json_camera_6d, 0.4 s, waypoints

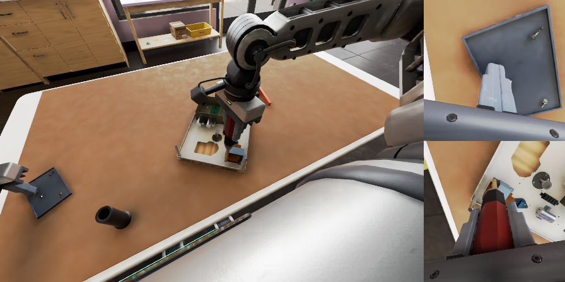R 53 -26 394, -2 59 81, -50 -70 50, 31. L -575 156 464, 0 59 81, 95 -25 18, 0. Base. Head -25 54. Camera 1248, 0 -59 -81
{"right": {"position": [0.053, -0.026, 0.394], "rotation": [-0.865, 0.396, -0.309, -0.502, -0.703, 0.504], "gripper": 0.031}, "left": {"position": [-0.575, 0.156, 0.464], "rotation": [-0.305, -0.771, 0.559, 0.952, -0.248, 0.178], "gripper": 0.000}, "base": [0.000, 0.000, 0.000], "head": [-0.437, 0.944]}

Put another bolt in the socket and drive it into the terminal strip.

{"right": {"position": [0.053, -0.027, 0.393], "rotation": [-0.865, 0.396, -0.308, -0.502, -0.701, 0.507], "gripper": 0.000}, "left": {"position": [-0.576, 0.151, 0.457], "rotation": [-0.305, -0.771, 0.559, 0.953, -0.247, 0.179], "gripper": 0.000}, "base": [0.000, 0.000, 0.000], "head": [-0.435, 0.944]}
